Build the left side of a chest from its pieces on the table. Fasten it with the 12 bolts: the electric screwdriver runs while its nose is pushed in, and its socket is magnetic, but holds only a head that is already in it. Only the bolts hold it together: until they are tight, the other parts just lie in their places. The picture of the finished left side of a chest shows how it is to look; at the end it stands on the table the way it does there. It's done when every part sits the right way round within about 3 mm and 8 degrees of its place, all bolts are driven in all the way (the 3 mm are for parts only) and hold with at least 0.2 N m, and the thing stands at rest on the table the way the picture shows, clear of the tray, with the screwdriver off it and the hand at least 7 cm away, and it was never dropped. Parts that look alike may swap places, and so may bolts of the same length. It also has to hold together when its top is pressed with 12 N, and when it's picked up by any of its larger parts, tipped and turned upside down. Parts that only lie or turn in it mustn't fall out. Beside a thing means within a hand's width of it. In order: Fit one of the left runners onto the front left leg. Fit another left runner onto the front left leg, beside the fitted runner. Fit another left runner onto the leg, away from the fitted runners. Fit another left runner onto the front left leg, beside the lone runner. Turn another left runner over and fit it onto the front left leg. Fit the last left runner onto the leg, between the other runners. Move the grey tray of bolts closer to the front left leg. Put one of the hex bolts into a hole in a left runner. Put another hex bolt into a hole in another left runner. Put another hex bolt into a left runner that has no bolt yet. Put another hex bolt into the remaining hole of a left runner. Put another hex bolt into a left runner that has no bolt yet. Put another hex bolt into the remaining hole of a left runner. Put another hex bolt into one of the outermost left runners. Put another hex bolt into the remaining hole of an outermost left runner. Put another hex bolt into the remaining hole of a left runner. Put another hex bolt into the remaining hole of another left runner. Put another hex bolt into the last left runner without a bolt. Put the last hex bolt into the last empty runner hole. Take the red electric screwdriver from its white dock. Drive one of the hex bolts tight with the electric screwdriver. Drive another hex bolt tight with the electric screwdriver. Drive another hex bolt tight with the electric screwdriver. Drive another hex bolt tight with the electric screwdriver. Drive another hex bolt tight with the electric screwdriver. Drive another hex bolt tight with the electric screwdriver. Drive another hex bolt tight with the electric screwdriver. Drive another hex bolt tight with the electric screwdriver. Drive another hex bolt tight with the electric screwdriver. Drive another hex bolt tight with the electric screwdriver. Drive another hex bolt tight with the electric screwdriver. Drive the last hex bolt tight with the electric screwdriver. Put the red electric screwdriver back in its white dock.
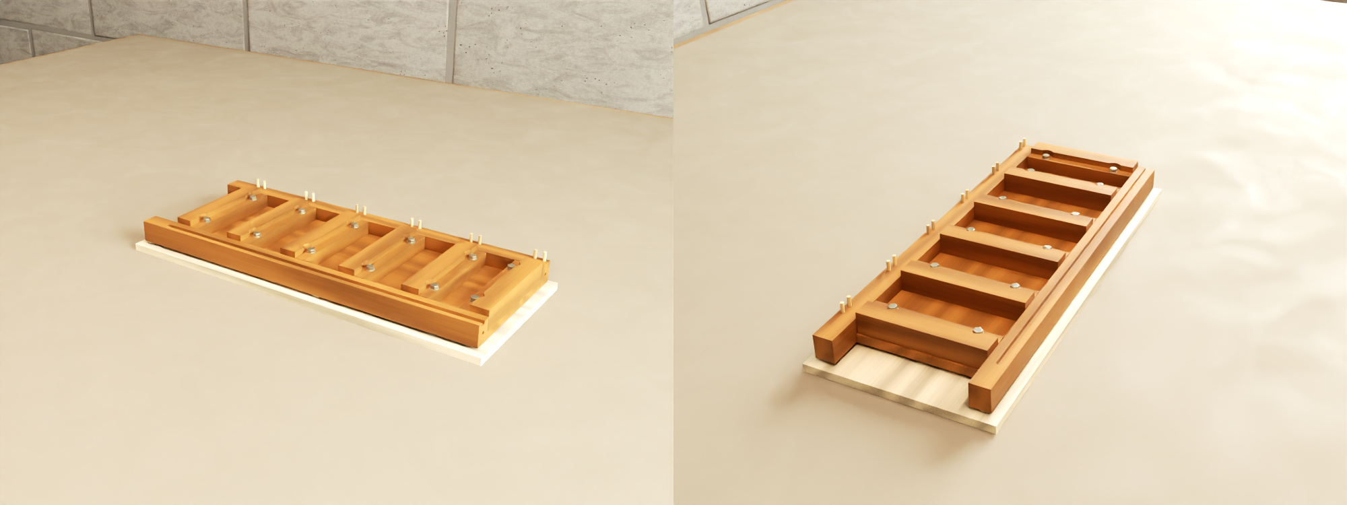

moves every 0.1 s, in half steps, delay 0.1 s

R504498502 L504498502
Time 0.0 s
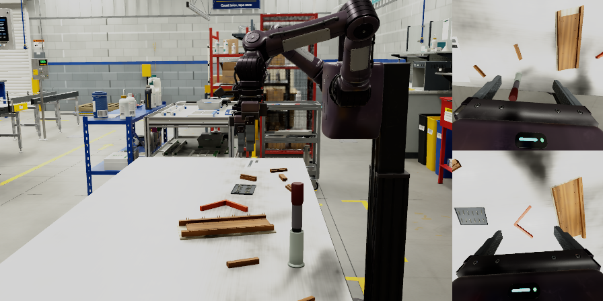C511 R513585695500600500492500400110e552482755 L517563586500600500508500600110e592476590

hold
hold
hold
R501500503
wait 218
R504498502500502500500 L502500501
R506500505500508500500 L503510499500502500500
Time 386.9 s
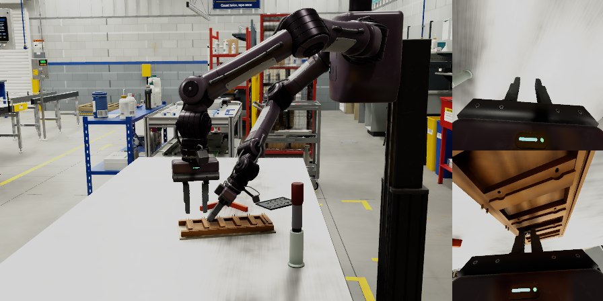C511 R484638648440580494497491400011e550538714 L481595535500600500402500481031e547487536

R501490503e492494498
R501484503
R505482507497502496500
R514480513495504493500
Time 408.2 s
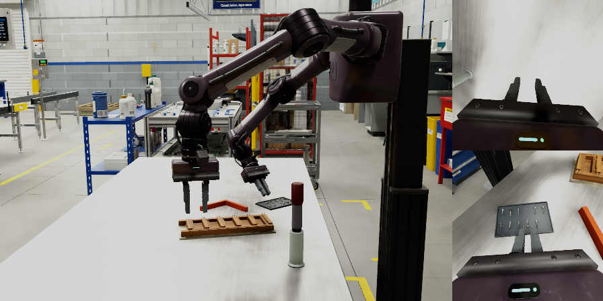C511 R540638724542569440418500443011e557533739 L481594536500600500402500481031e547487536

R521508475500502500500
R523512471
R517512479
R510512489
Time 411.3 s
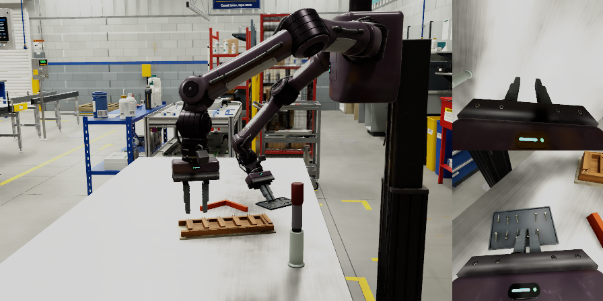C511 R544643717541568440417500444006e560535742 L481594535500600500402500481031e547487536

R503492499
R504484497499500502500
R502480492502500505500
R495476482503496512500
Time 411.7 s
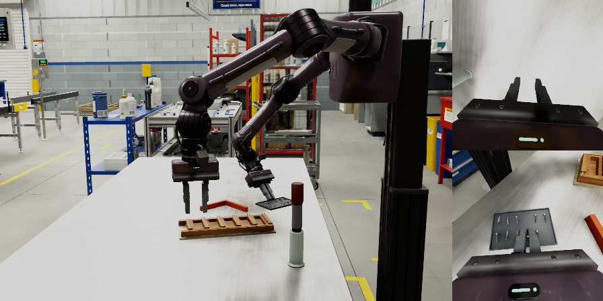C511 R544641717541569440417500444006e561533745 L481595536500600500402500481031e547487536

R489476468505492522500e530470552
R480478455508488533500
R471482441511486541500
R466484428515482547500
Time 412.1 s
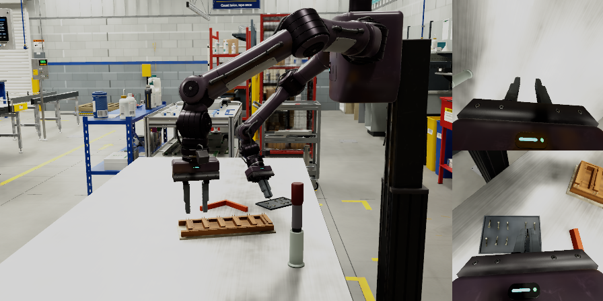C511 R540636709530579447423487437006e569527757 L481594536500600500402500481031e547487536

R463484422517480551500
R461484421519478552500
R460486423519478552500
R460490423522476551500e474510476
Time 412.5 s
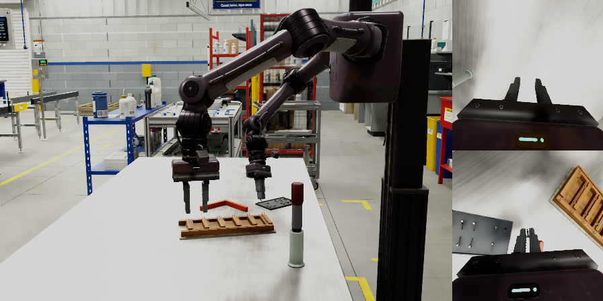C511 R532634694508591460440473425006e573525760 L481594536500600500402500481031e547487536

R460492423527476549500
R460490423528476547500
R462490423531476546500
R462492423534476545500e447526425
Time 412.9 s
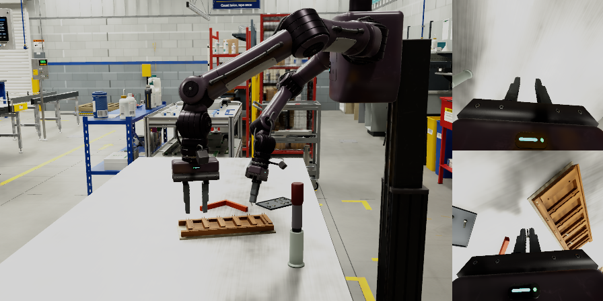C511 R521631674475595480470473409006e566529753 L481595535500600500402500481031e547487536

R463496426533478541500
R465502434532480535500
R471506446527484531500
R480506459520488523500e468506429
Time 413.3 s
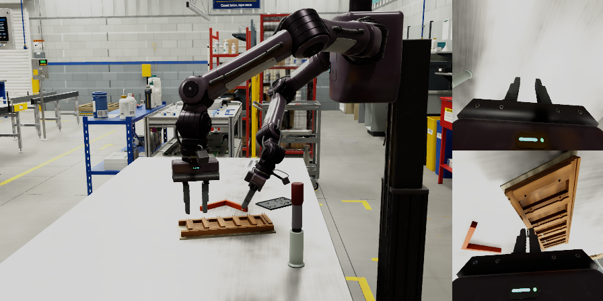C511 R513631658450587496491491401006e556535736 L481595535500600500402500481031e547487536

R488506474514492516500
R495506488507496508500
R500506496503498504500
R502504501
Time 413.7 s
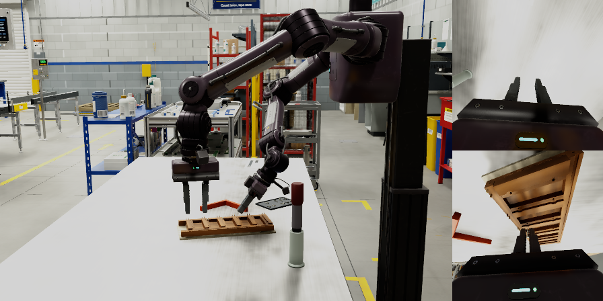C511 R510633653442581502496500400006e551536725 L481595535500600500402500481031e547487536

hold
hold
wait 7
R502502501
R504504502
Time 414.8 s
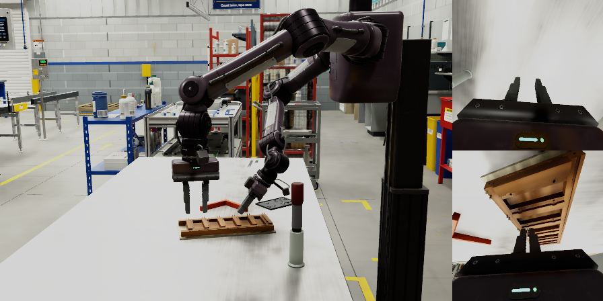C511 R510633653442581502497500400006e551536724 L481595535500600500402500481031e547487536

R504508502
R502510501
R502510501
R501508503
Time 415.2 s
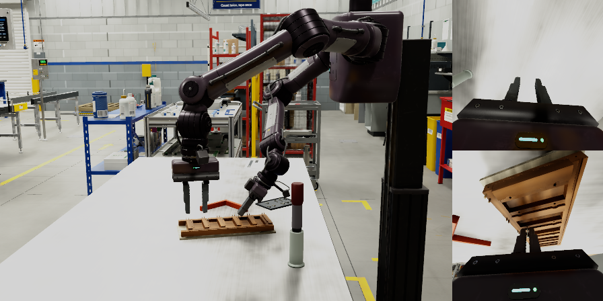C511 R510635652442581502497500400006e551536723 L481594535500600500402500481031e547487536

hold
hold
R501498503
R499498502
R500500500
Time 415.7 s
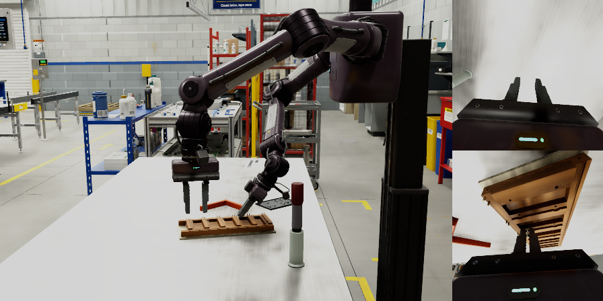C511 R510636653442581502497500400006e551537723 L481594535500600500402500481031e547487536

R503500499
R504500500
R504502502
hold
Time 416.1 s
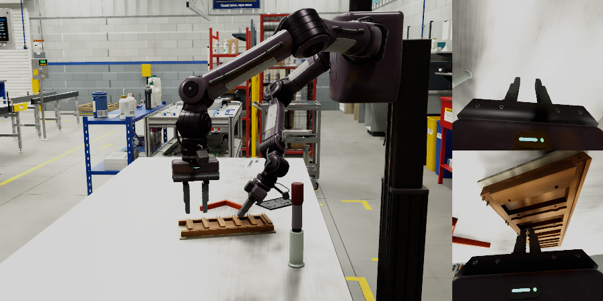C511 R510636652442581502497500400006e551537722 L481594535500600500402500481031e547487536

hold
hold
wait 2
R504500502
R504504502
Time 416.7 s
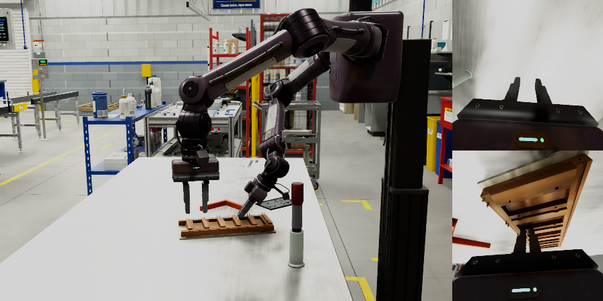C511 R510637652442581502497500400006e551537722 L481595535500600500402500481031e547487536

R502506501
R502506501500500500514
R501504503500500500505
hold
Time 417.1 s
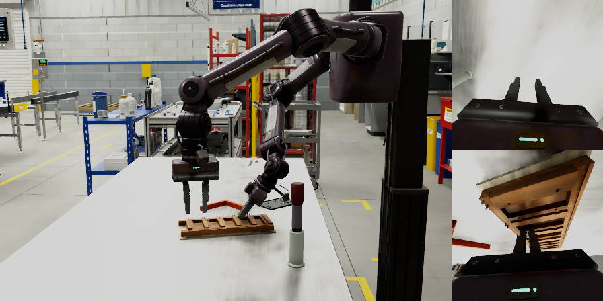C511 R510638652442581502497500400006e551537721 L481594535500600500402500481031e547487536

hold
hold
hold
hold
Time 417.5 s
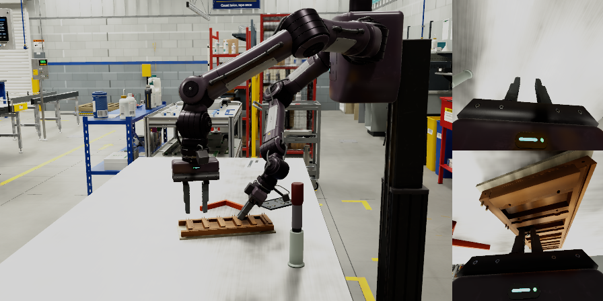C511 R510638653442581502497500400011e551537721 L481594535500600500402500481031e547487536

R504498502
hold
hold
hold
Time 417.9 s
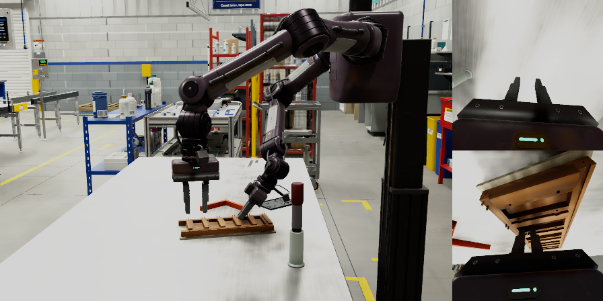C511 R510638653442581502497500400011e551537721 L481595535500600500402500481031e547487536

hold
hold
hold
hold
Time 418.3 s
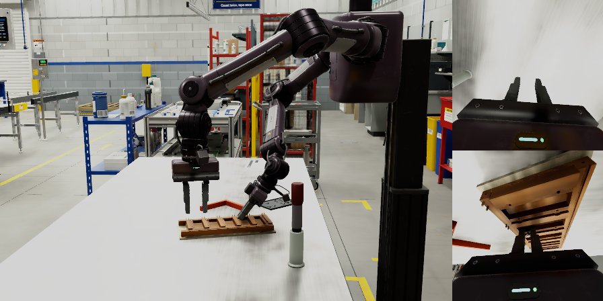C511 R510638653442581502497500400011e551537721 L481595535500600500402500481031e547487536

hold
hold
hold
hold
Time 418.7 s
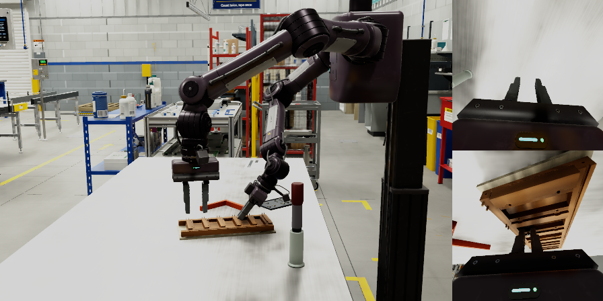C511 R510638653442581502497500400011e551537721 L481594535500600500402500481031e547487536

hold
hold
hold
hold
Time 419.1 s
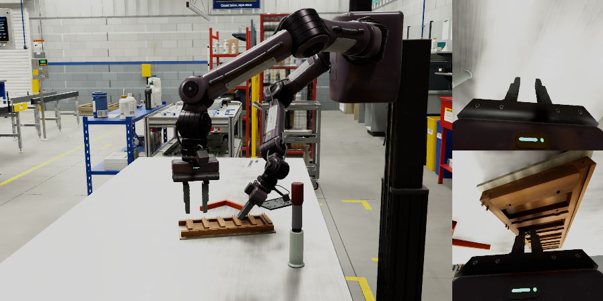C511 R510638653442581502497500400011e551537721 L481595535500600500402500481031e547487536

hold
hold
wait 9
R502494501
R502490501
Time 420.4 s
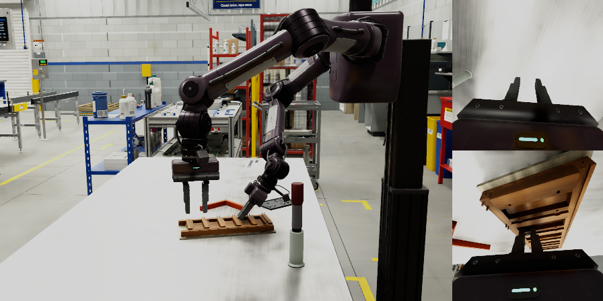C511 R510638653442581502497500400011e551537721 L481595535500600500402500481031e547487536

R501486503
R504484506498500499500
R505482512495502496500
R509482522491506491500e506490534
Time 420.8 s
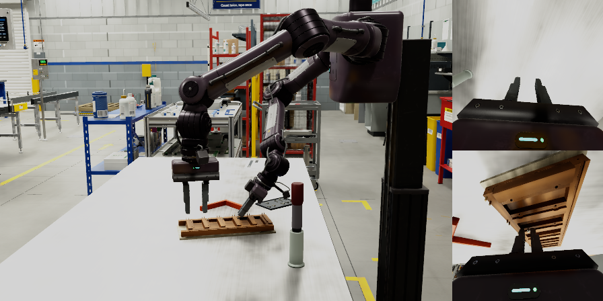C511 R510635653442582501497499400011e551537723 L481595535500600500402500481031e547487536

R518484536483508485500
R525486550475512479500
R531492564469518472500
R535496575466520465500e546476587
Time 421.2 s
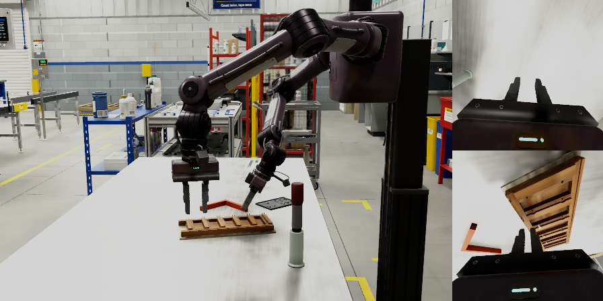C511 R514632660452587494490488401011e555534736 L481595535500600500402500481031e547487536

R539500584466520461500
R538502585465522458500
R542504587466524457500e546468560
R541504589468524456500
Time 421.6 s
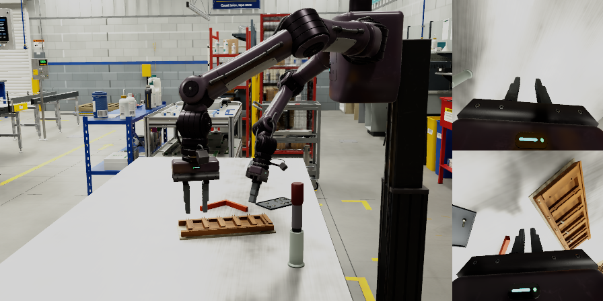C511 R522632678475594476467468411011e567528755 L481594536500600500402500481031e547487536

R540504586469522454500
R541506585473520451500
R540506586475520450500
R540506586476520448500
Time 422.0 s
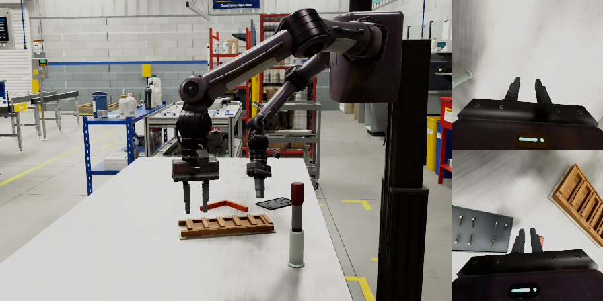C511 R532633699505589454438467429011e575523763 L481594536500600500402500481031e547487536

R542506587476520448500e474508481
R540508582480518450500
R535510570483516454500
R533512556484512459500e431538422
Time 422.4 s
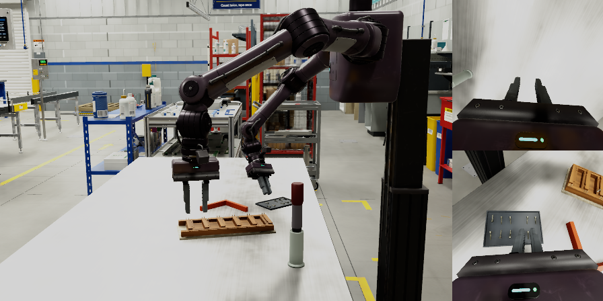C511 R541635718529572437418484444011e572524760 L481594536500600500402500481031e547487536

R523510544489510468500
R509506536495506478500
R504504520497502488500
R505504509498500495500
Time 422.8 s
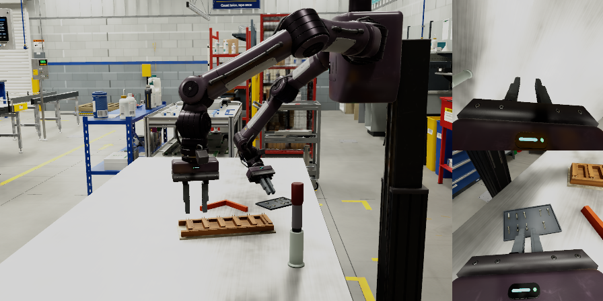C511 R545638727539560430413499451011e560533744 L481594536500600500402500481031e547487536

hold
hold
hold
hold
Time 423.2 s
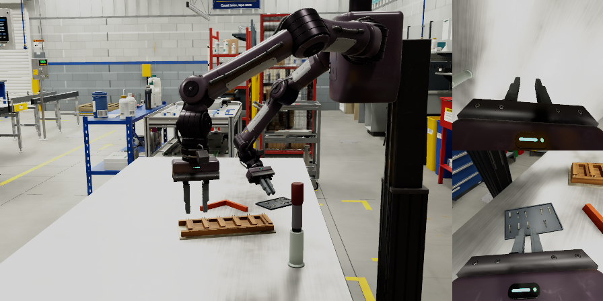C511 R545638728540559430413500451011e559535740 L481594536500600500402500481031e547487536

hold
hold
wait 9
R505498494
R510500485
